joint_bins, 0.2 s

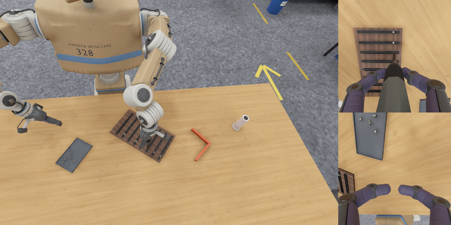R joints 96 53 -92 116 -72 12 -86, 357 -236 859, -1 34 -94, -48 -83 -29, 12, tips 0 -15 130, 0 14 130. L joints 115 -5 -137 46 -67 50 -77, 521 166 919, -1 -2 -100, 78 -62 0, 23, tips 0 19 145, 0 -20 146. Torso joints 425. Base. Camera 785 117 1637, -46 21 -86, 20 97 12

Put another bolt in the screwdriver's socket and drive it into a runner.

148 124 106 129 128 128 76 24 128 128 128 128 128 128 130 127 127 128 127 130 127 16 128 128 128 128 128 128 125 128 128 128
